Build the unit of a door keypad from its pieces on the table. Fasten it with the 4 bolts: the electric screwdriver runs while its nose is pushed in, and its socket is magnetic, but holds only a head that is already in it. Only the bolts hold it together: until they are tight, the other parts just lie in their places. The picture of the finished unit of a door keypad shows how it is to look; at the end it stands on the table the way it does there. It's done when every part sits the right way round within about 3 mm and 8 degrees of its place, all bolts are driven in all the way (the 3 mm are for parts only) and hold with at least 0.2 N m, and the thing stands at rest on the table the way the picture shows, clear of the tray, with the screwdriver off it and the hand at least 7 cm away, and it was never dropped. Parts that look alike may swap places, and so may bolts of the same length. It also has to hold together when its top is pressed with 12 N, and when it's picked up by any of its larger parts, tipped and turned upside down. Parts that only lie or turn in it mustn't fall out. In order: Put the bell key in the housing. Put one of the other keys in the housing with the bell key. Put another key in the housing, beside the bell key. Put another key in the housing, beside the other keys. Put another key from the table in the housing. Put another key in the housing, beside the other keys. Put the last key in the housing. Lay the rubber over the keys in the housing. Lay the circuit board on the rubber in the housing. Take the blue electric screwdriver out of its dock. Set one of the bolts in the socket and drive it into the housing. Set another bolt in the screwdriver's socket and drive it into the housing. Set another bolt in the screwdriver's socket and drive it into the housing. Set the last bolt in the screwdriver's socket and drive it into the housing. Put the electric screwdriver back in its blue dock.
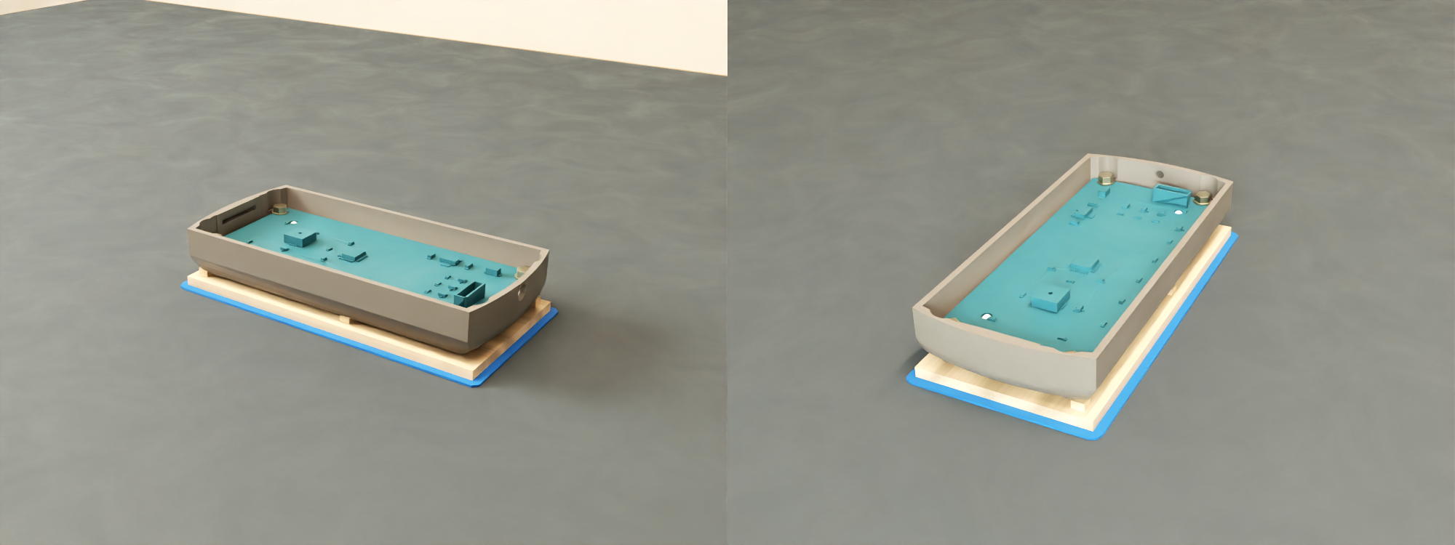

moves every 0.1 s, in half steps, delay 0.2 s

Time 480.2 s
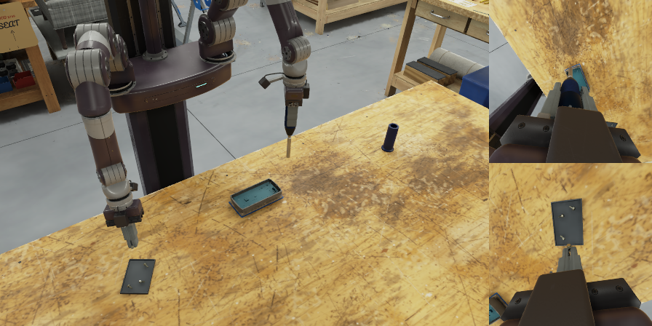C541 R417739439513595473401511491003e406616470 L534685515501600500496500400038e503577553

R549484531494468481500 L401488456499526502500
R546484543497468480500 L405488457499526502500
R542484552497468480500 L408488456499526502500
R541484556494468481500 L410488458499528502500
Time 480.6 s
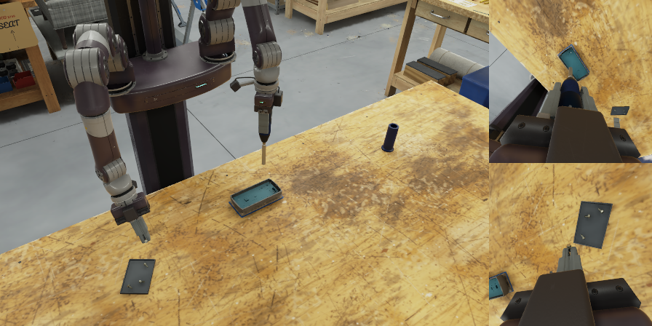C541 R426736441531590470408521467003e406616470 L513684505501600500476500403038e492576548

R541486556494466481500 L408490456499528502500
R538488557494466481500 L408488454499528502500
R535488557492468480500 L405490454500530503500
R533488561491470479500 L407490455499534502500
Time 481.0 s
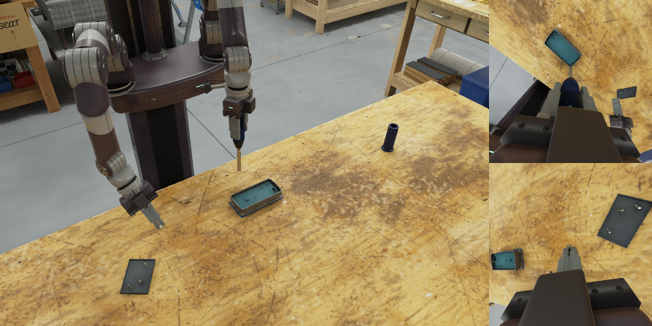C541 R435733452549584476422531446003e405616471 L493683495501600500457500410038e483577544

R531488559491470479500 L411492459499536502500
R530488558489470477500 L422492464499536502500
R528488554487472476500 L437492472499536502500
R526488553486474478500 L457492481499538502500
